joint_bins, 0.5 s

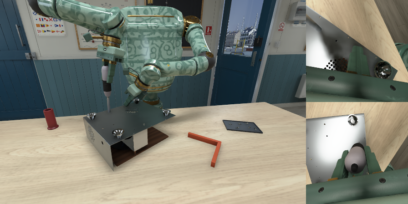R joints 110 43 -111 122 -128 106 -87, 401 -223 255, 7 -24 -97, -76 -65 11, 31. L joints 59 3 -81 81 105 -75 146, 335 -157 121, -33 -55 -77, -85 53 -1, 0. Torso joints 362. Base. Camera 981 -120 364, -93 13 -35, 14 99 -1

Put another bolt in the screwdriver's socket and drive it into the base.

126 128 130 123 130 131 140 48 128 128 128 128 128 128 128 0 128 128 128 128
